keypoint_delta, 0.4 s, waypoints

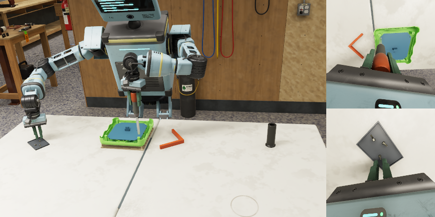R -730 836 1522, 0 100 0, -96 0 -26, 12. L -176 629 1424, 0 100 -1, -88 1 47, 34. Base. Camera 868, -3 42 91, 100 7 0

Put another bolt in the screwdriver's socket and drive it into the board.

R500503495502500499502501499 L500500501529499483469500515 B500500500
